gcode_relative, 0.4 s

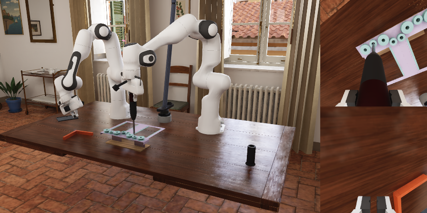R 371 -502 79, 0 44 -90, 9 90 44, 8. L 534 83 301, 0 0 -100, -54 -84 0, 37. Camera 1797 916 669, -85 -45 -27, -46 89 -1

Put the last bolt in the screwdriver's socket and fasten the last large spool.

T1 G91 G1 X-44.8 Y-78.4 Z-13.2 A-10.5 B-4.2 C16.0 S8.8
T2 G91 G1 X0.0 Y0.0 Z0.0 A0.0 B0.0 C0.0 S27.4
